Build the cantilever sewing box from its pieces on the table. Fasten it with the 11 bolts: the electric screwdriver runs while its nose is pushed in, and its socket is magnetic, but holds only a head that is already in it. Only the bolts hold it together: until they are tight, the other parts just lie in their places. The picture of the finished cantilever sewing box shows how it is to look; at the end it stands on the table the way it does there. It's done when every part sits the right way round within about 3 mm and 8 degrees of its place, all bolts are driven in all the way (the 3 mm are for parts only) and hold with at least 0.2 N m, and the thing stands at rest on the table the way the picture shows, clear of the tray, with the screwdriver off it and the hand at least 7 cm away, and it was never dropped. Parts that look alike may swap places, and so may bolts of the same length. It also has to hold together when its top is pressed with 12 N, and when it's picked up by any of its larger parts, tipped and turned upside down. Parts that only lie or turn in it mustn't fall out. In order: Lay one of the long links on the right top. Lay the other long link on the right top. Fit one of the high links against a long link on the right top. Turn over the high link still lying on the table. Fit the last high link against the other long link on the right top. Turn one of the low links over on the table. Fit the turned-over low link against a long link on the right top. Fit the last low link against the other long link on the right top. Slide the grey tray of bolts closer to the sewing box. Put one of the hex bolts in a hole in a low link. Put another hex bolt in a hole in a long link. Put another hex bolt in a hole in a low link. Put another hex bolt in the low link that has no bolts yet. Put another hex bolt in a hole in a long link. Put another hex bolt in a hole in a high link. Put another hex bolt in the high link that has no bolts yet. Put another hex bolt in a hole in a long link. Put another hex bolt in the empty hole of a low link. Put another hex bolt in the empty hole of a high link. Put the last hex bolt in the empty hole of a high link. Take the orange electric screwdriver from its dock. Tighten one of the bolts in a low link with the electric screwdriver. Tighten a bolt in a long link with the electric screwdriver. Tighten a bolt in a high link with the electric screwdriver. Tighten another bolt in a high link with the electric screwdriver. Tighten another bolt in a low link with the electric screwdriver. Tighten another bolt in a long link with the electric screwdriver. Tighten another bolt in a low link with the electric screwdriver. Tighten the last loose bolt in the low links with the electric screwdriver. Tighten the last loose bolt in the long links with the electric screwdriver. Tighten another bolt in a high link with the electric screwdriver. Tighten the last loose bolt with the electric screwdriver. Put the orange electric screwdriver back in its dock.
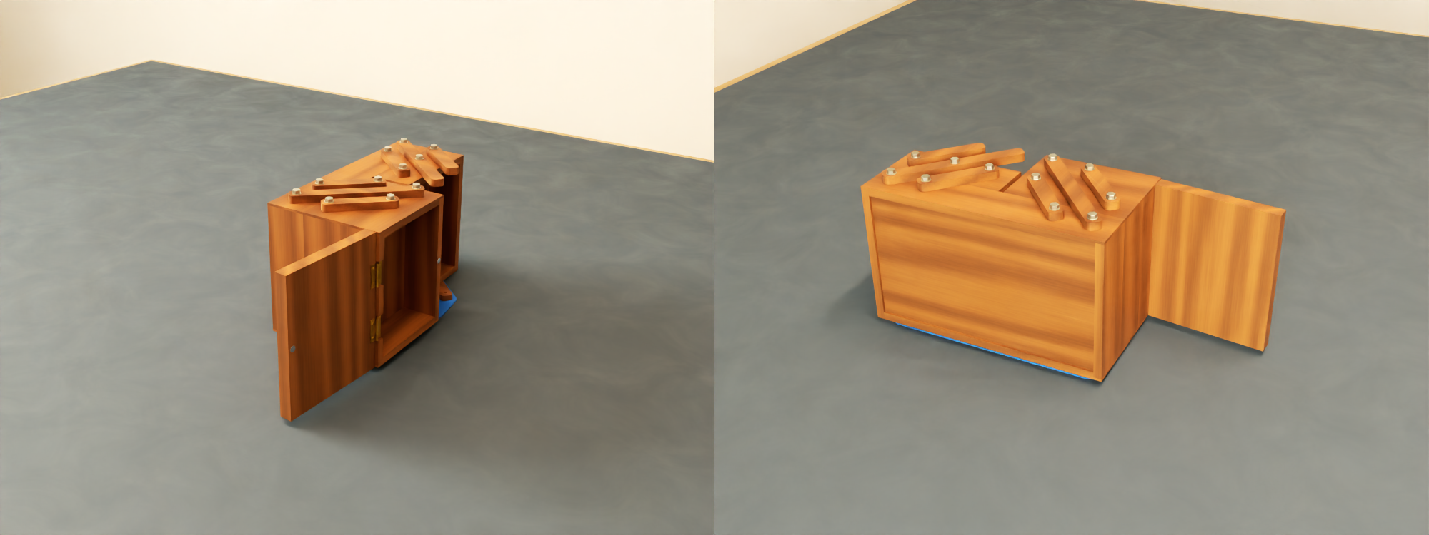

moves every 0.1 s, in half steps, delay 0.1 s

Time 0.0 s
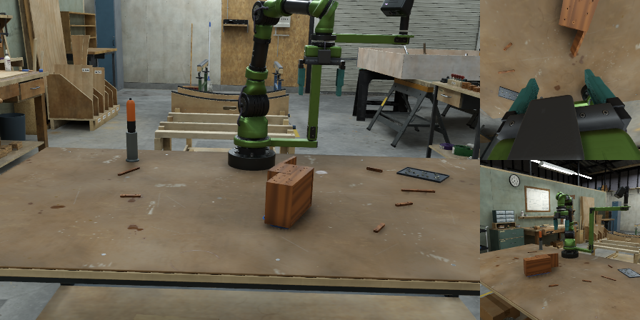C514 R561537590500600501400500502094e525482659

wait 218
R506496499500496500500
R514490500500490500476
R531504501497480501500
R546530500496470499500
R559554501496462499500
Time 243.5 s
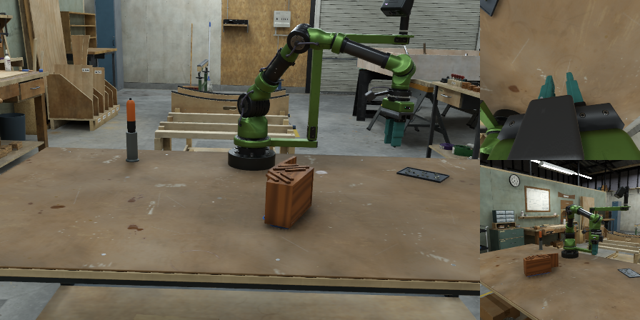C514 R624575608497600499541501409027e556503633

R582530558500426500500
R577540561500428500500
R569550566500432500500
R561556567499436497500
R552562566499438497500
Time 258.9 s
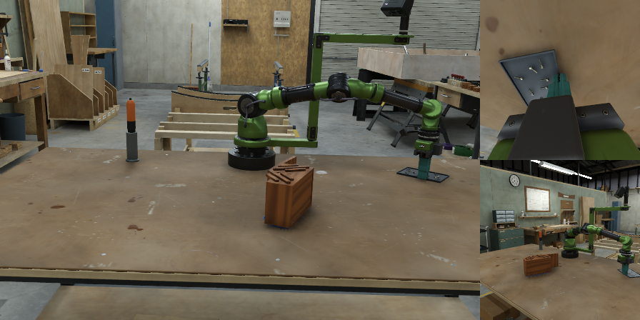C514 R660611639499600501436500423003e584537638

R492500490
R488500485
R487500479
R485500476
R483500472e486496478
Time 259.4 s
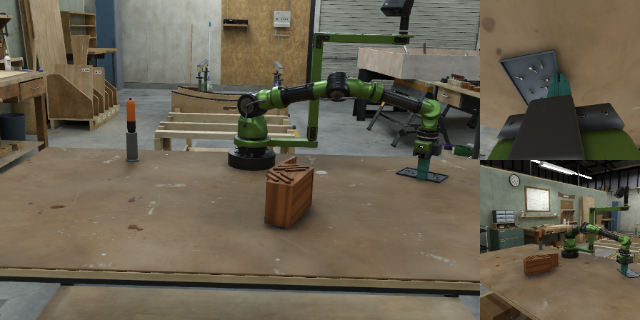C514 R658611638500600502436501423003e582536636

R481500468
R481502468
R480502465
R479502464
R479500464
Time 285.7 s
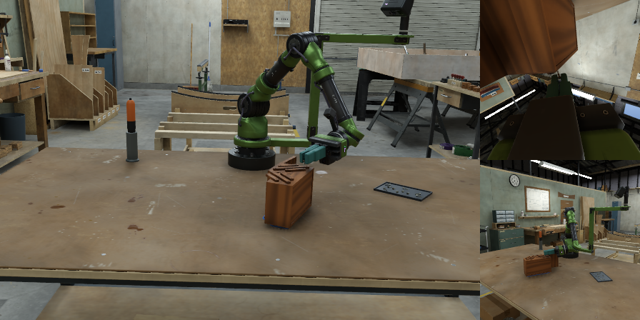C514 R547575558430513429571500430006e551505627

hold
R500502500
hold
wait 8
R500502500
hold
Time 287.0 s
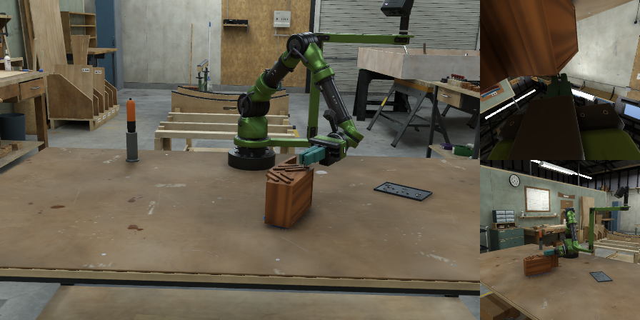C514 R547575558430513430571500430006e551505627

R500504500e497504493
hold
R500502500
hold
R500502500
hold
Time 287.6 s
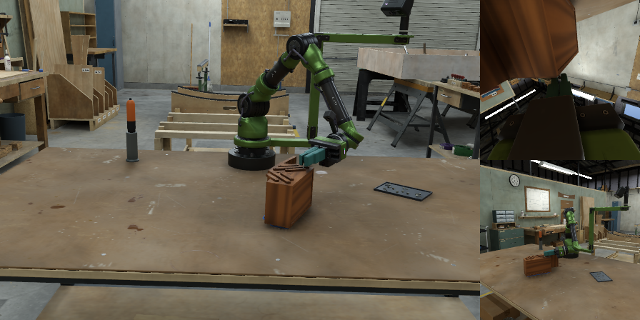C514 R547576558430513430571500430006e551506626

R500502500
R500502500
R500504500
hold
hold
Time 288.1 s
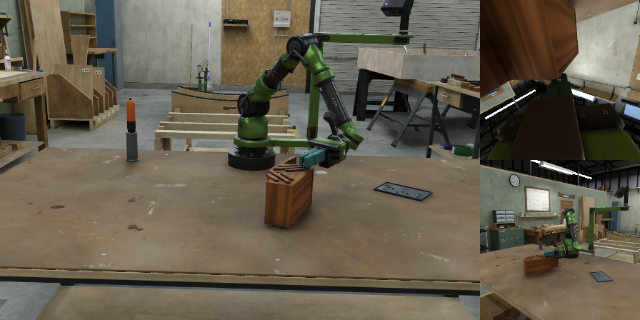C514 R547577558430513430571500430006e551506626

R500502500
hold
R498502499
hold
R500502500
hold
R500500500
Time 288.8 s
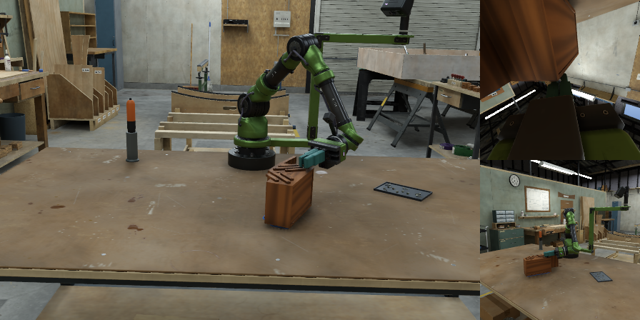C514 R547577558430513430571500430006e551506625

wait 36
R500502500500500500515
R500502500500500500507
R500500500
hold
hold
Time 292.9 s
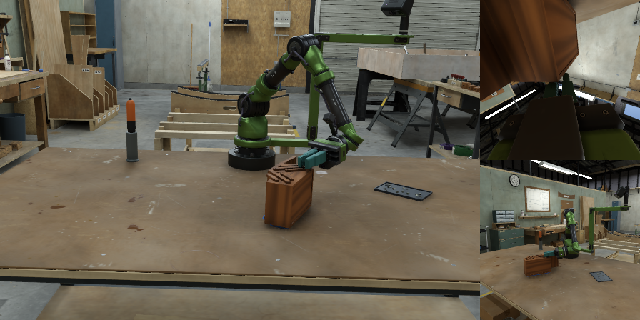C514 R547577558430513430571500430013e551506625

hold
R500496500
R500486500
R503478502501502498500
R511472505503504495500
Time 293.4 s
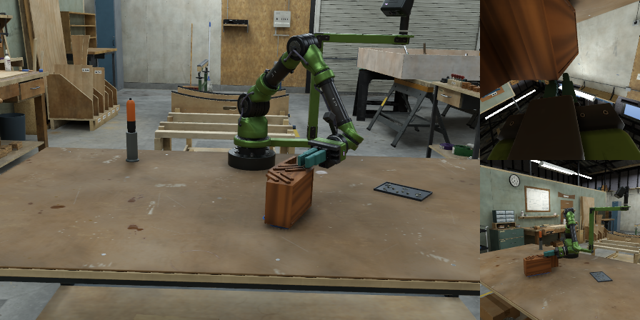C514 R547576558430513430571500430013e551506626

R528480512507510490513
R551500520512520482500
R571520531516528472500
R581530540519534465500
R586534551517536461500e524532485
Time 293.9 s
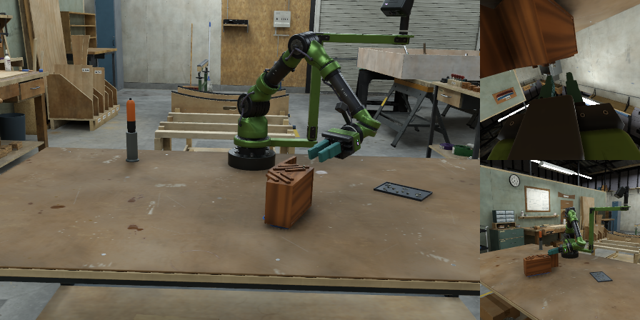C514 R559575564423532444558497418026e555507627

R588536559516536458500
R587538561513536456500
R588540562510538453500
R592540560505538453500
R595540557503536453500
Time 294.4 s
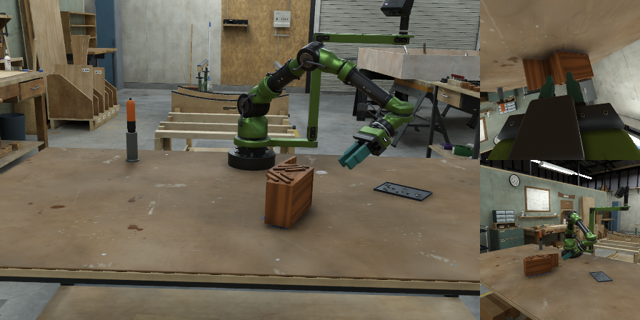C514 R581584578428564473528491404026e559513625

R597538553500534454500e505526482
R597536549494534455500
R598536547491532456500
R597534549490530457500
R591534552488530461500
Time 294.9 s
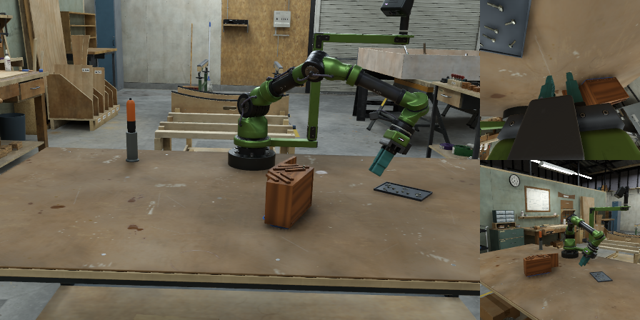C514 R609595593458590491489485402026e563521621

R586532555484528463500
R575530558484524467500e504506501
R563526553486520471500
R548526540488516478500
R530528527492510487500
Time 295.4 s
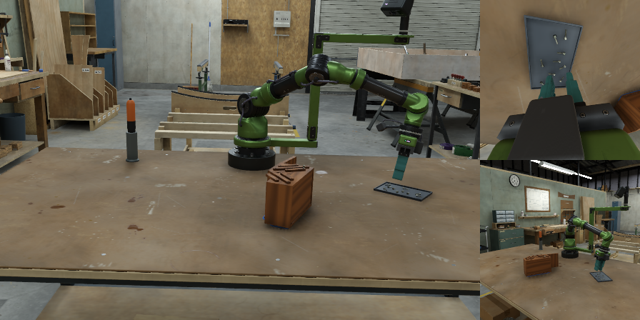C514 R628602606482597486464480409026e565523622

R514524515496504492500
hold
hold
hold
hold
hold
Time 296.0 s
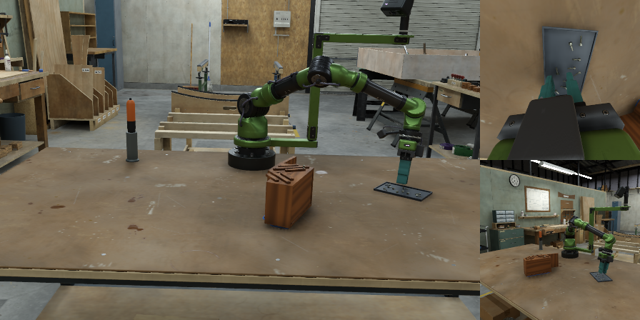C514 R632606610488598483459480411026e566524623

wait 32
R500502500500502500485
R499504502500508500500
R501504503500512500500
R501506503500510500500
R499508502
R500508500
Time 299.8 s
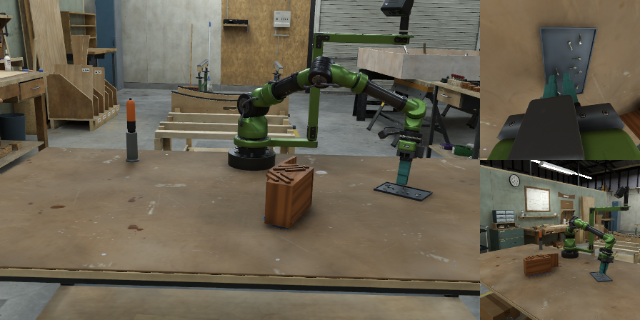C514 R632607611487598484452480414011e567525623

R500508500
R500508500
R500510500
R500508500
R500508500
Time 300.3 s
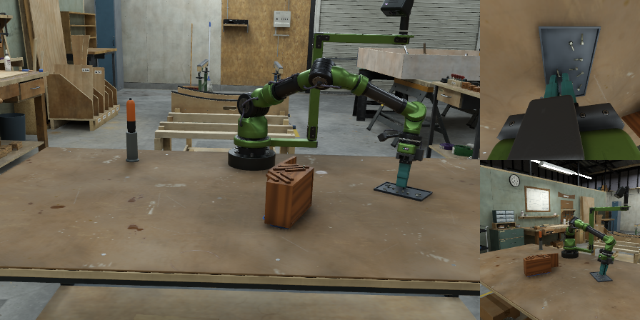C514 R632609611487598484452479414011e567525622

hold
hold
R500502500500500500489
hold
hold
hold
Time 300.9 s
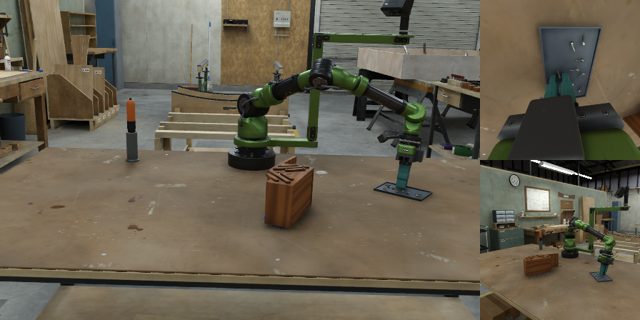C514 R632610611487598484452480414007e567526622

hold
R498504499
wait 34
R498498499
R498492499
R496478495501498503500
R491464492504496505500
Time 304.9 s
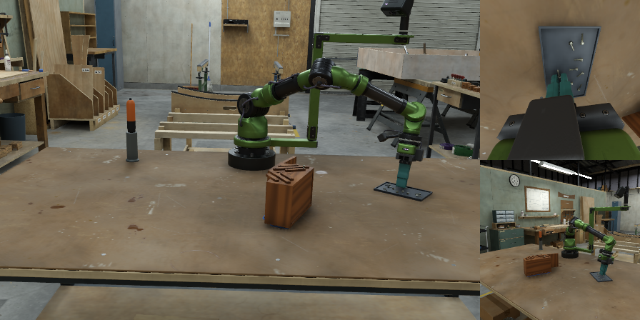C514 R632608610486598484453479414006e567525623

R477458477508486513500
R458460459513476521500
R435464446516466530500
R420462439518460538500
R412460438516454544500
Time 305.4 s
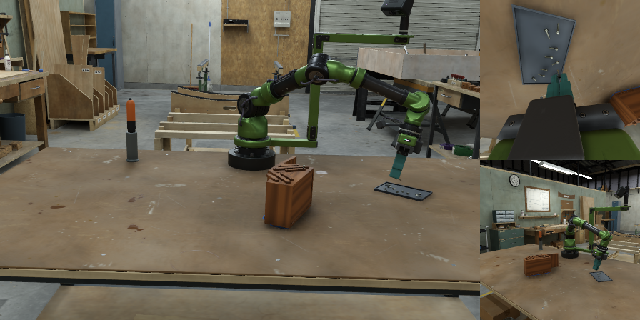C514 R621598601472595490475482405006e564522622

R407460442511452548500e497488505
R403458444504450551500
R400458444500448553500
R401456443495444554500
R403454437489442553500
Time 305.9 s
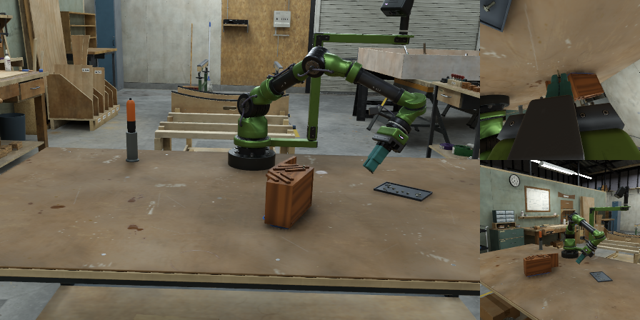C514 R595587585440576475526489404006e562517625

R407452435481442553500
R411452435476442549500e464450521
R413456439471444546500
R414460445470446540500
R424466456470450533500
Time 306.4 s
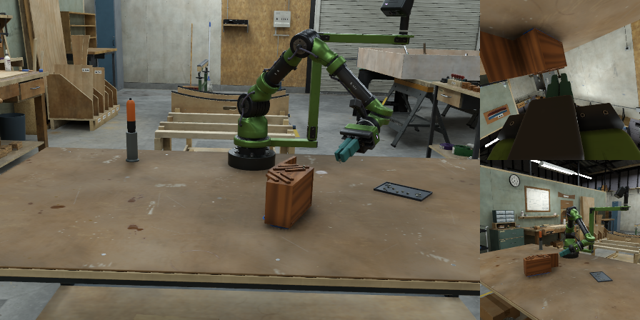C514 R571575569438537431573495432006e554504631

R434472465473458525500
R452488478482470517500
R470506487489482509500
R485512494492490504500
hold
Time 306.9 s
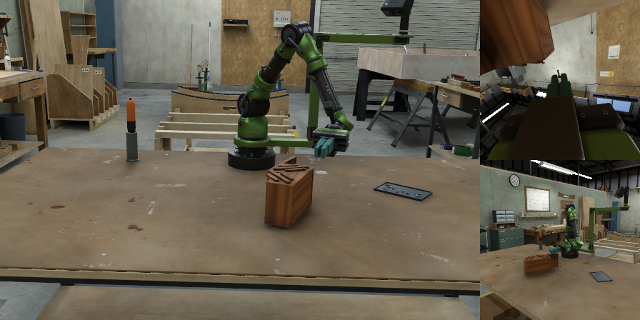C514 R557572561458513410591500458006e547498633

hold
hold
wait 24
R497500501
R489502505
R480502508
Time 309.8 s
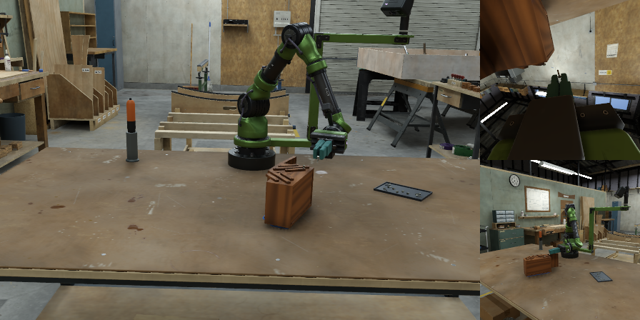C514 R557572561458513410591500458006e547498633

R476502510
R479504510e488496497
R482508509
R484510506
R491508503
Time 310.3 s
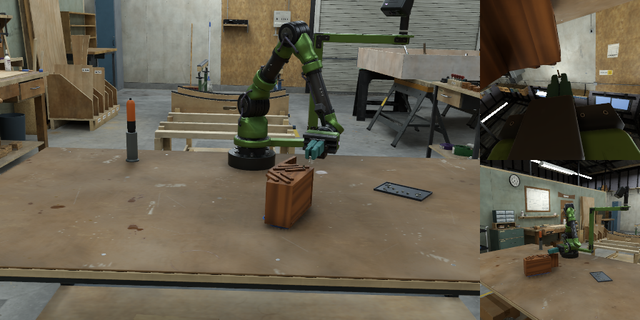C514 R552573564459513410591499458006e545497633

R497506501
hold
R503502499
hold
R500502500
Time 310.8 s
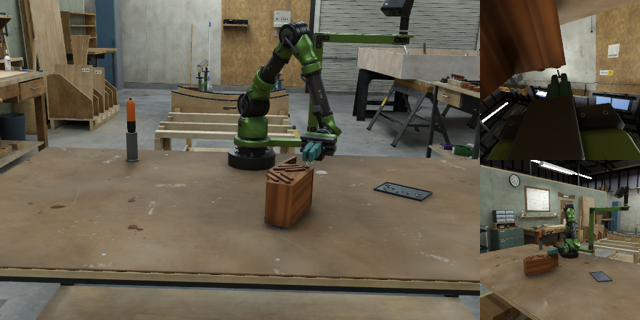C514 R550575564458512410591500458006e546497633

hold
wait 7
R500502500
hold
R500502500
R500502500
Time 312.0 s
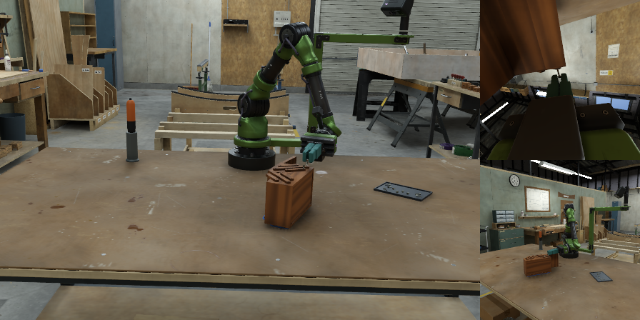C514 R550575564458513410591500458006e546498632

R500502500
R500504500
hold
hold
hold
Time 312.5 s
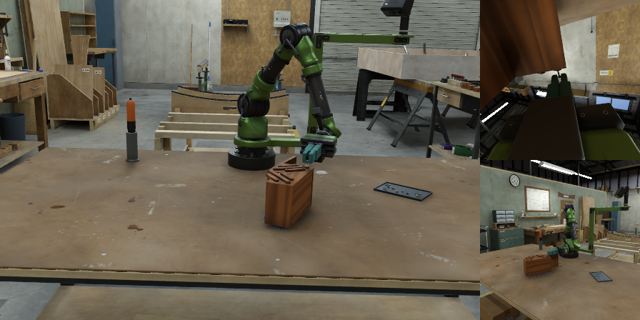C514 R550576564458512410591499458006e546498632

R500502500
hold
R500504500
hold
R500502500
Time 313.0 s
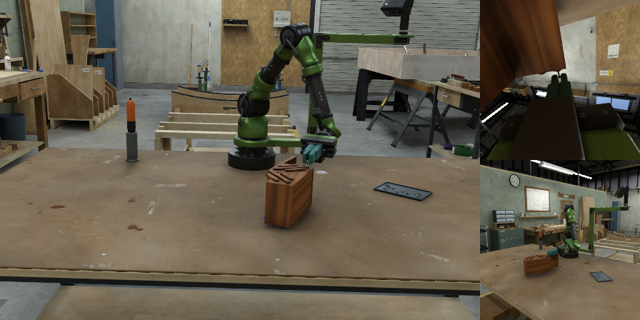C514 R550576564459513410591499458006e546498632

hold
R500502500
hold
hold
hold
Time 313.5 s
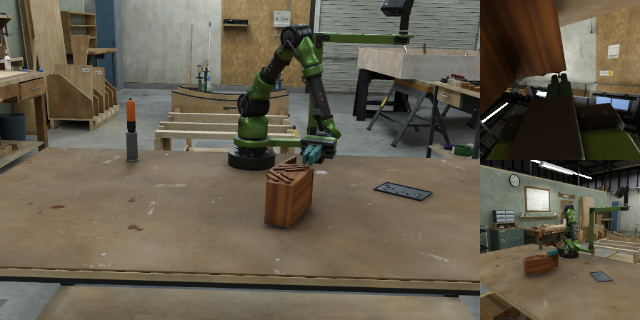C514 R550577564458513410591500458006e547499631

hold
hold
hold
hold
hold
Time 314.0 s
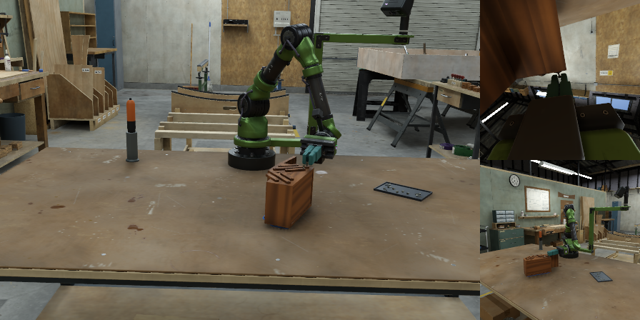C514 R551577564458513410591500458006e547499631

hold
hold
hold
hold
hold
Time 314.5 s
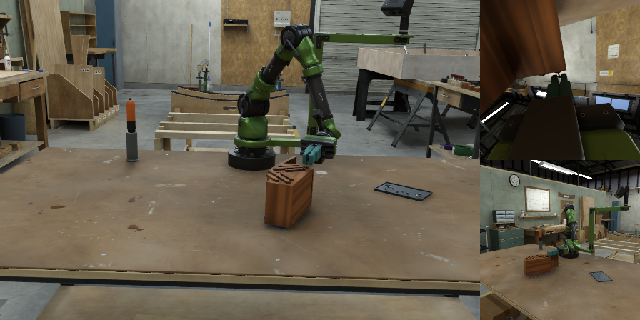C514 R551577564458513410591499458006e547499631

hold
hold
hold
hold
hold
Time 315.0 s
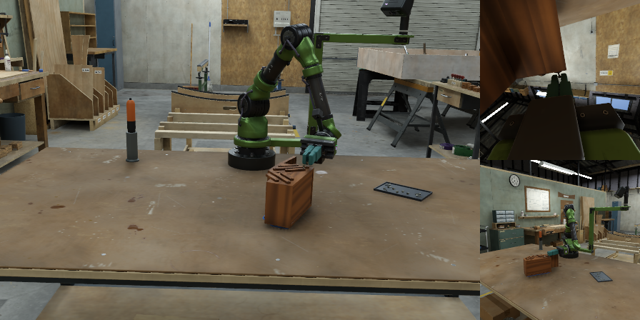C514 R550577564458513410591500458006e547499631

hold
hold
hold
hold
hold
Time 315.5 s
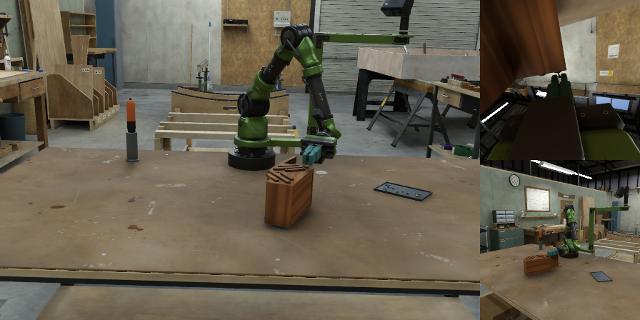C514 R550577564458513410591500458006e547499631

hold
hold
hold
hold
hold
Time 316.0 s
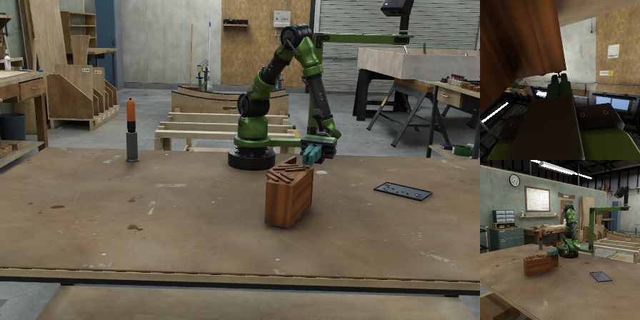C514 R551577564458513410591500458006e547499631

hold
hold
hold
hold
hold
hold
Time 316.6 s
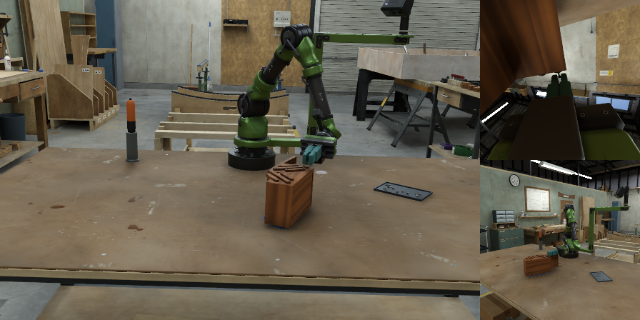C514 R550577564458513410591500458006e547499631

hold
hold
hold
R500502500500500500514
R500502500500500500507
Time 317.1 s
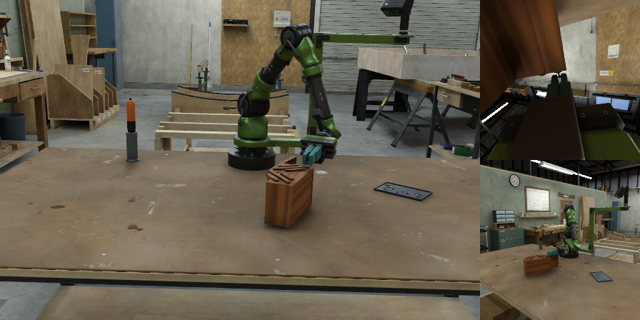C514 R550577564458513410591500458006e547499631

hold
hold
hold
hold
R500498500
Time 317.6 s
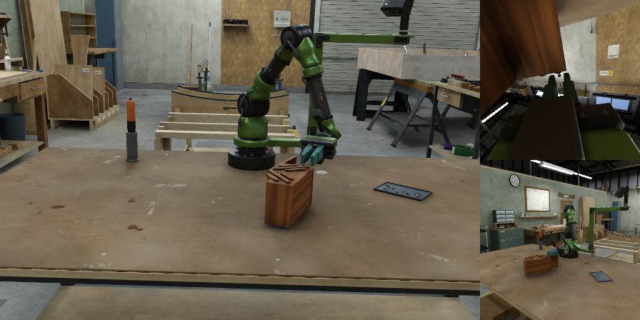C514 R551577564458513410591499458013e547499631

R500490500
R502482501
R505476503503506499500
R513476506507514497513
R527488513512528493500
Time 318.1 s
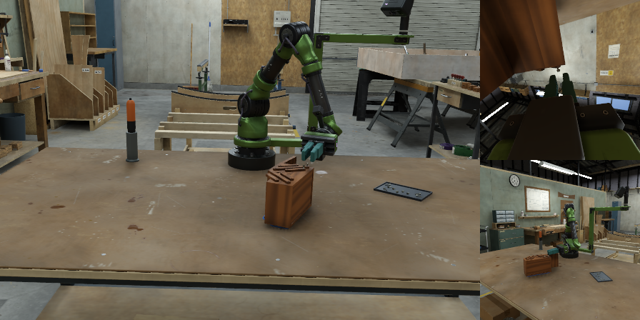C514 R551573565456514411589500455013e545496634

R540506522518540488500
R554520531521552483500
R562526537522560478500
R564532541522564474500
R563532543520564470500e545558470
